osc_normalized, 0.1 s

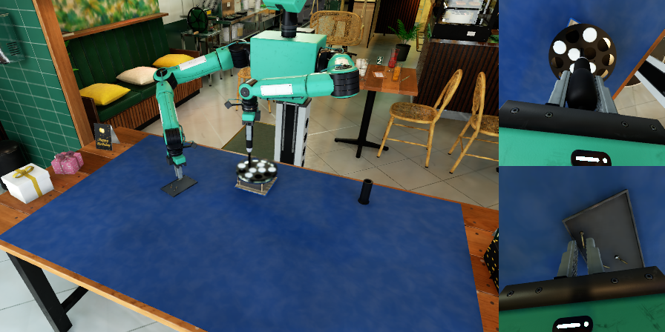R 574 -349 32, 0 0 -100, 52 86 0, 14. L 457 -27 259, 0 0 -100, -97 -26 0, 35. Base. Camera 1598 478 915, -76 -34 -55, -40 91 0

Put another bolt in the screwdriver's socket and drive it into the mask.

[0.000, 0.000, 0.000, 0.000, 0.000, 0.000, 0.75, -0.002, -0.004, -0.006, 0.000, 0.000, 0.000, 1.00, 0.000, 0.000, 0.000]
